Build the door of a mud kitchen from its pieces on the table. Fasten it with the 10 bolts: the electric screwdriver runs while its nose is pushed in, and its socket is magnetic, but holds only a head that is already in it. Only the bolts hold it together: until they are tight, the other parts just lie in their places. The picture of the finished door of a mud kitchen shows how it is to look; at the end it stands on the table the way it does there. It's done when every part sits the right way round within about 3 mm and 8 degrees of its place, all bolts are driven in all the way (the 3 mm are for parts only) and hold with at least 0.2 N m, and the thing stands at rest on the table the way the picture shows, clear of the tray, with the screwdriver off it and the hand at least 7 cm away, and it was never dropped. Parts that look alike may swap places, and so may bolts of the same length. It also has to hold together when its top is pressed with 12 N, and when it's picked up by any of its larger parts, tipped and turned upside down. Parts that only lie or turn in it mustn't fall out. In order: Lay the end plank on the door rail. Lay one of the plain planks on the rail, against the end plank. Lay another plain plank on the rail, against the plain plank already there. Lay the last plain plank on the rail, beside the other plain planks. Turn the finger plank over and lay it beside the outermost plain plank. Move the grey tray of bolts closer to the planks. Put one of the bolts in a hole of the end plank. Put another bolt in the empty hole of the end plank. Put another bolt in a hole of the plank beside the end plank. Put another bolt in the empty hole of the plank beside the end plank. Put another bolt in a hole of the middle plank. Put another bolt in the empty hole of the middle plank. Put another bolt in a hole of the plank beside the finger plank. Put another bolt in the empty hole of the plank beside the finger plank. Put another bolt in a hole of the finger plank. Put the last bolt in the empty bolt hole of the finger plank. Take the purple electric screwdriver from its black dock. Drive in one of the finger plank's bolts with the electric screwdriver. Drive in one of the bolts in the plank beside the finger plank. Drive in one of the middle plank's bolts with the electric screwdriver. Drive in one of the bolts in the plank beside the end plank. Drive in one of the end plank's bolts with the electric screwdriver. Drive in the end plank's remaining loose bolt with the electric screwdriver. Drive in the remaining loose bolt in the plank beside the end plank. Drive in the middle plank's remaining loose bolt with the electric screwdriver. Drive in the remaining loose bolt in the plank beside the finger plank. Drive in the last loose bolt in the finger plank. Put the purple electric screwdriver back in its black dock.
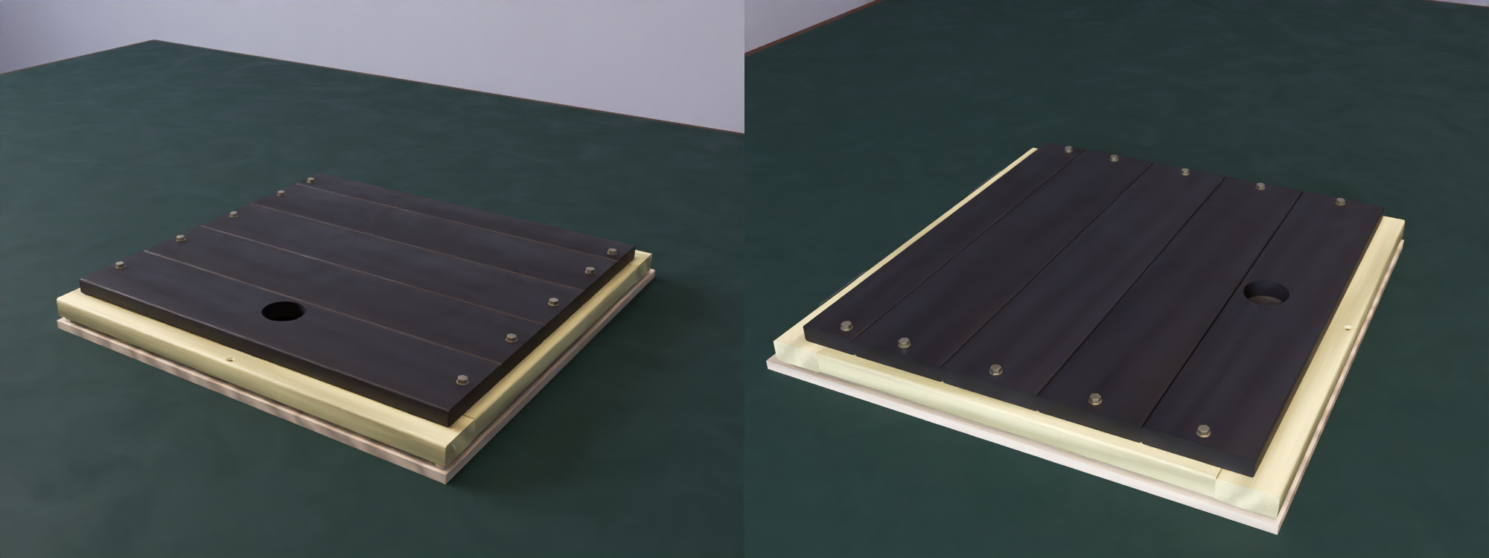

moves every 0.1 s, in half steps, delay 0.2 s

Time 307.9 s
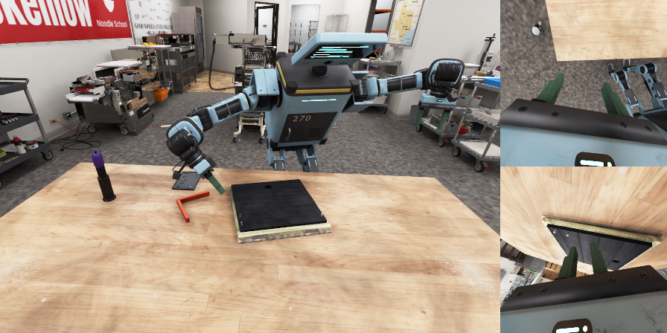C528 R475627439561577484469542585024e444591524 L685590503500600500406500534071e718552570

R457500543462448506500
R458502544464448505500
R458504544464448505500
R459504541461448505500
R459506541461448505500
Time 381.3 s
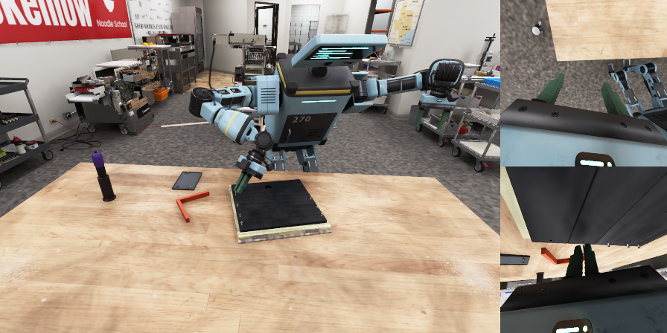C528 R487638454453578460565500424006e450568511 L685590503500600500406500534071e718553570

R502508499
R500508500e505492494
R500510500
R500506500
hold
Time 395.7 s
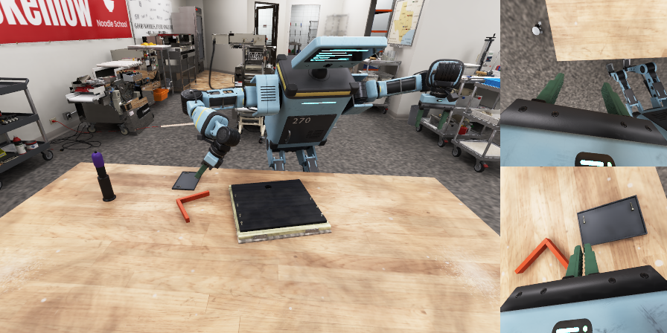C528 R448635478441581497507509599006e435575540 L685590503500600500406500534071e718554570

R611486484500498460500
R611488484500498460500
R611490484500498460500e515486466
R611492484500500460500
R611494484500500460500
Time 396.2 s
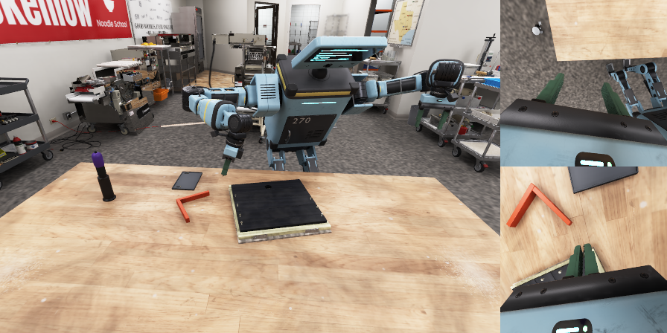C528 R477630474473596496509506599006e438569531 L685590503500600500406500534071e718554570

R611494484499498458500
R611498484499498458500e517496470
R609500485499500458500
R609502485497500460500
R611504484497498460500
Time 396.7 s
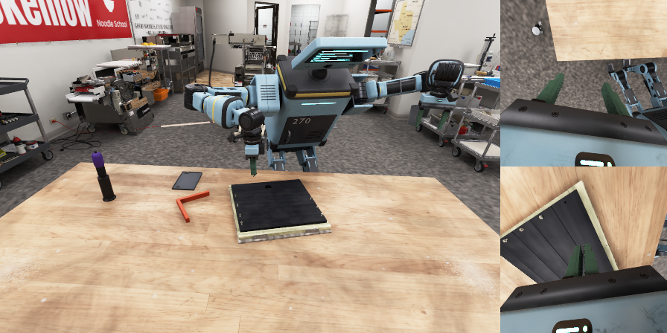C528 R507628470509600496509503600006e443565522 L685590503500600500406500534071e718554570

R612510483500498460500e525510461
R608514484498500461500 Le501496502
R602518486498500464500e527520462
R588520487497500467500e526518468 Le500494503
R567530492500500473500
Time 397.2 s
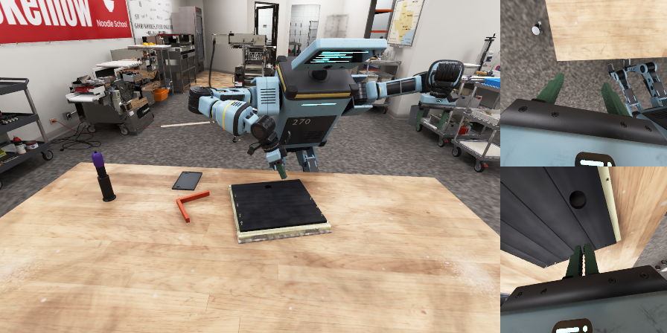C528 R536630466543590496509501600006e450566512 L685590503500600500406500534071e718555569

R547522492498500481500e520500477
R528530497500500490500
R514520495498500494500e510498490
R503516498
R499510498
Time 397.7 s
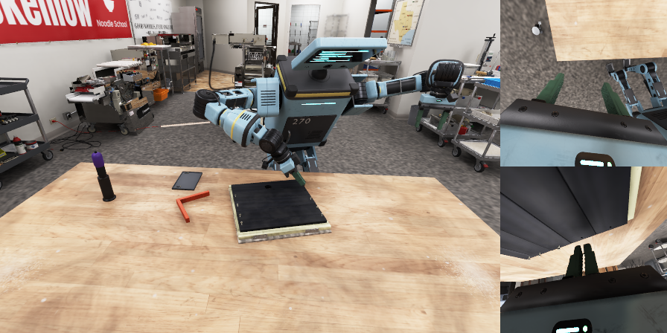C528 R553635464561579495508500600006e456568505 L685590503500600500406500534071e718554570

hold
hold
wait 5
R499502498
R499504498
R500508500
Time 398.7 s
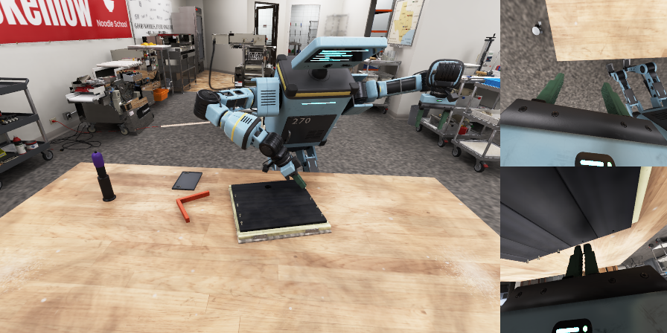C528 R553638464562578495508500600006e457568504 L685590503500600500406500534071e718554570

R500508500
R500508500e506492495
R500508500
R500508500
R498510501
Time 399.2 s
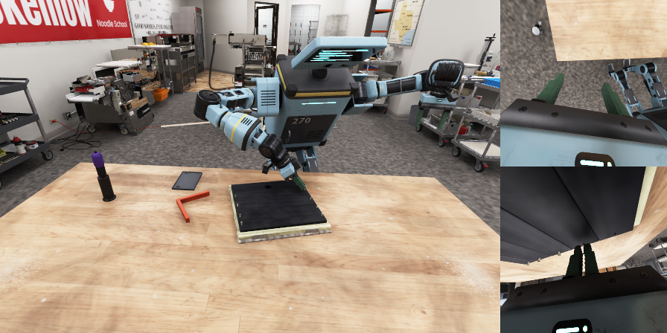C528 R553640464562578495508500600006e457568503 L685590503500600500406500534071e718553570

R500506500
hold
hold
hold
hold
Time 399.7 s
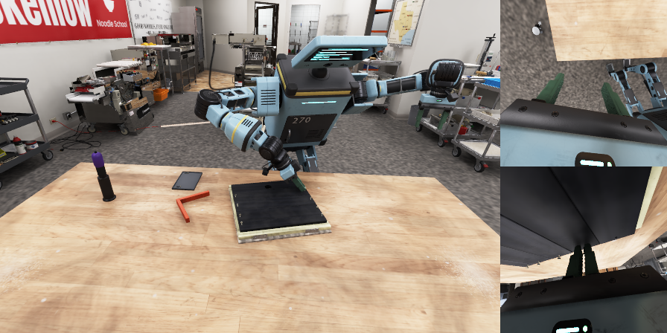C528 R553641464562578495508500600006e458568503 L685590503500600500406500534071e718553570

hold
hold
hold
hold
hold
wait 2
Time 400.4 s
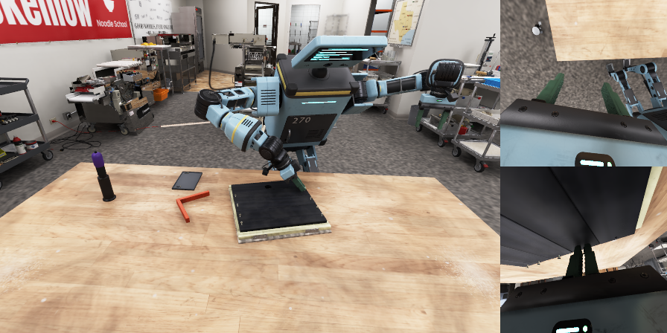C528 R553641464562578495508500600006e458568503 L685590503500600500406500534071e718553570

hold
hold
hold
hold
hold
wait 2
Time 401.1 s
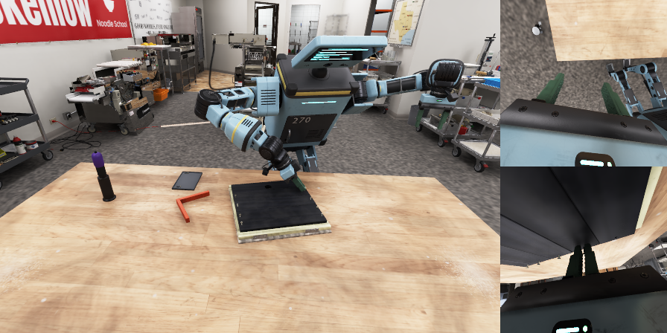C528 R553641464562578495508500600006e458568503 L685590503500600500406500534071e718553570

hold
hold
hold
hold
hold
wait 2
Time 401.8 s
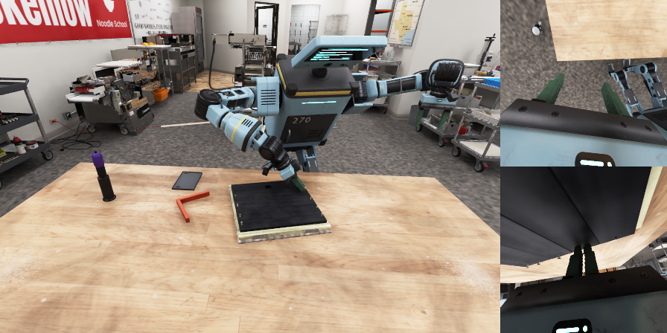C528 R553641464562578495508500600006e458568503 L685590503500600500406500534071e718553570

hold
hold
hold
hold
hold
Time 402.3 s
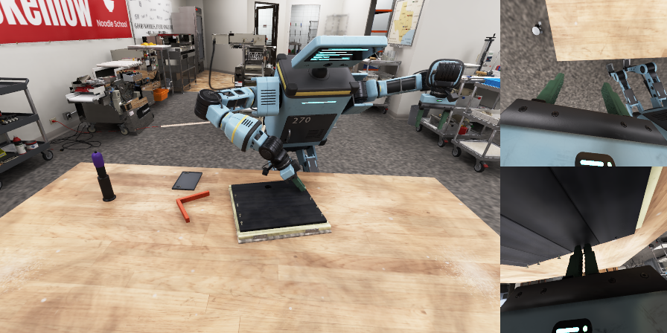C528 R553641464562578495508500600006e458568503 L685590503500600500406500534071e718553570

hold
hold
hold
hold
hold
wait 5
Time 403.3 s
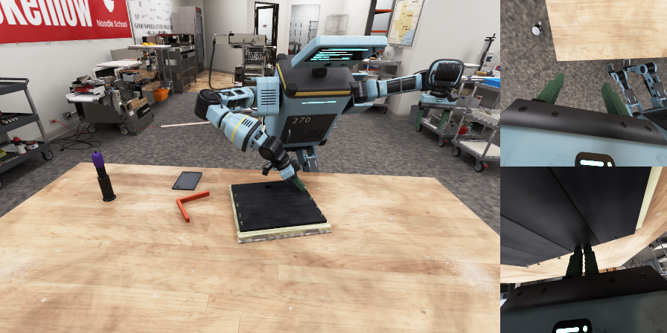C528 R553641464562578495508500600006e458568503 L685590503500600500406500534071e718553570

hold
hold
hold
hold
hold
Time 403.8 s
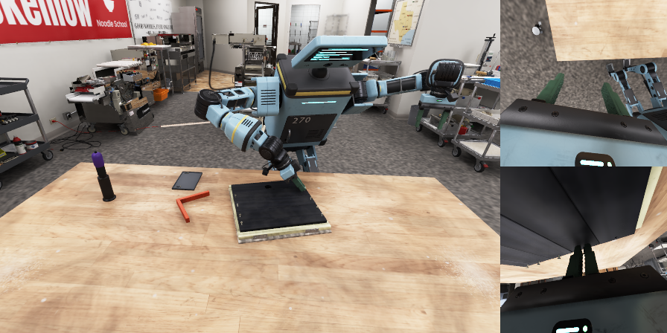C528 R553641464562578495508500600006e458568503 L685590503500600500406500534071e718553570

hold
hold
hold
hold
hold
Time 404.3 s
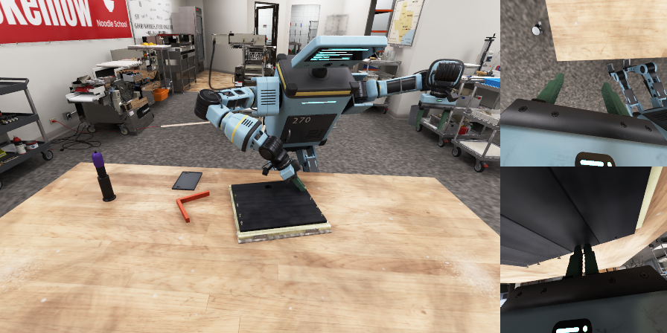C528 R553641464562578495508500600006e458568503 L685590503500600500406500534071e718553570

hold
R500500500500500500514
R500500500500500500509
hold
hold
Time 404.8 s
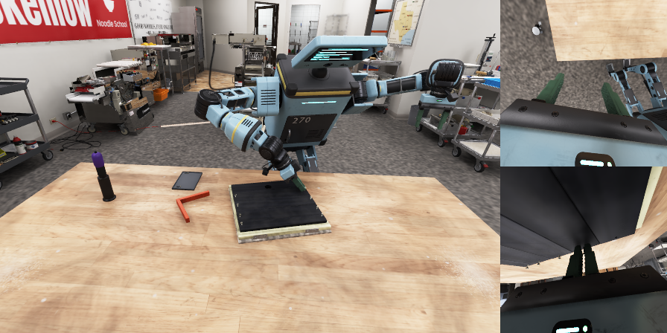C528 R553641464562578495508500600006e458568503 L685590503500600500406500534071e718553570

R500498500
R500494500
R497486500
R496474501501500502500
R488466501501500504500
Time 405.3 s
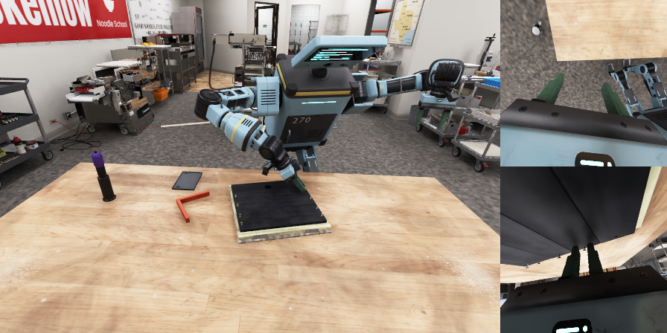C528 R553641464562578495508500600015e458568503 L685590503500600500406500534071e718553570

R474462505500500510500
R455460507501502514500
R436464508503502520500
R420472510505502526503
R402482514504502532500
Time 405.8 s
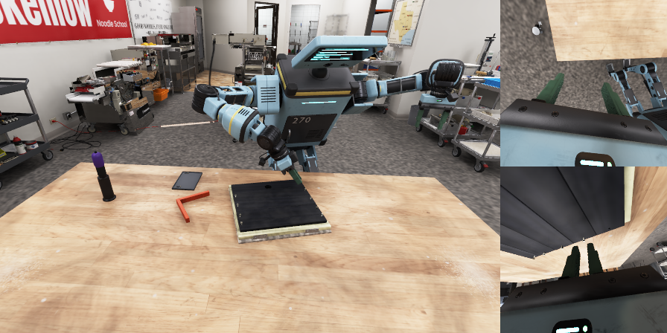C528 R547632465557582495509501600015e454562507 L685590503500600500406500534071e718553570

R392490514505502536506
R388496514503504538500e473502540
R387498513503504538500
R385500514503504538500
R387500513503504538500
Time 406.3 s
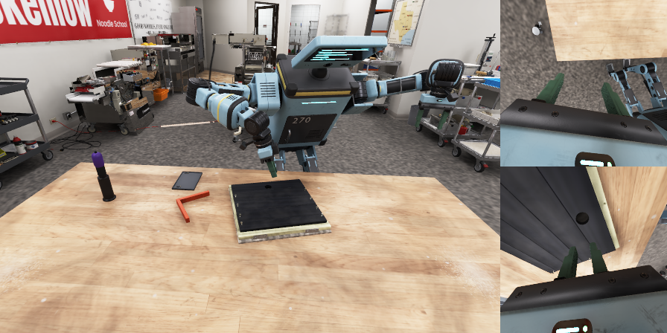C528 R521627468531595496511500599024e446559518 L685590503500600500406500534071e718554570

R388504514505504539500
R388506514505504539500
R388508514503504538500
R387510513502504539500
R385512514502504539500
